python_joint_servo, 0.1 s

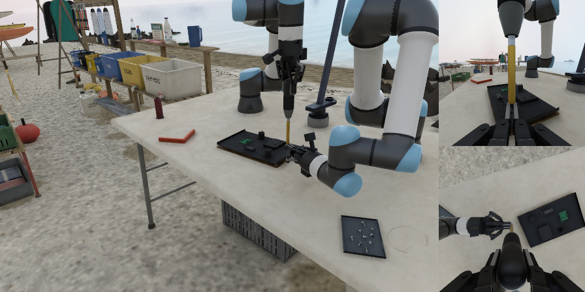R joints 47 32 53 86 90 62, 448 197 315, 0 1 -100, -26 -97 -1, 36. L joints -21 32 115 57 36 0, 455 220 95, -25 -97 0, -97 25 0, 2. Camera 1263 898 590, -54 -73 -41, -79 61 -6
right.servo_j([0.823, 0.559, 0.933, 1.493, 1.567, 1.084])
right.gripper.move(0.036)
left.servo_j([-0.368, 0.555, 2.012, 0.999, 0.623, 0.001])
left.gripper.move(0.002)

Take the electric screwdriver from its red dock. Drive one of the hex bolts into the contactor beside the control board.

right.servo_j([0.824, 0.564, 0.916, 1.475, 1.570, 1.086])
right.gripper.move(0.021)
left.servo_j([-0.368, 0.555, 2.010, 0.991, 0.623, -0.006])
left.gripper.move(0.017)
